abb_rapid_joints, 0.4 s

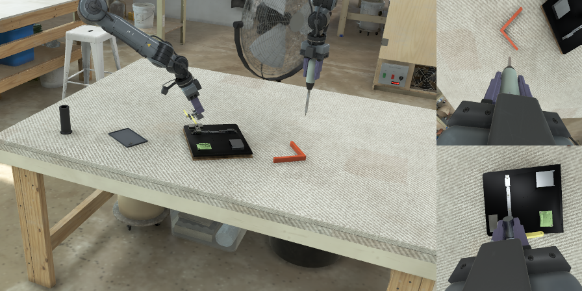R joints 15 46 -77 103 -24 -29 25, 235 -95 898, 9 44 -89, 98 -20 0, 21. L joints 81 43 -110 96 -66 -9 76, 462 262 1073, 0 2 -100, -91 -41 0, 35. Torso joints 687. Base. Camera 1857 -953 1663, -77 45 -45, 48 87 6
T_ROB_R: MoveAbsJ [14.9,45.8,-77.2,102.9,-23.7,-29.4,24.9], vmax, fine, tool0;
T_ROB_R: g_MoveTo 21.1;
T_ROB_L: MoveAbsJ [81.4,43.5,-109.5,95.8,-66.3,-9.1,75.6], vmax, fine, tool0;
T_ROB_L: g_MoveTo 34.6;
Set_torso [686.9];
Set_base [0.0,0.0,0.0];

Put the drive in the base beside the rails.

T_ROB_R: MoveAbsJ [14.9,45.9,-77.1,103.0,-23.7,-29.4,25.0], vmax, fine, tool0;
T_ROB_R: g_MoveTo 0.3;
T_ROB_L: MoveAbsJ [81.5,43.5,-109.5,95.8,-66.4,-8.9,75.6], vmax, fine, tool0;
T_ROB_L: g_MoveTo 0.4;
Set_base [-0.5,-0.1,0.0];
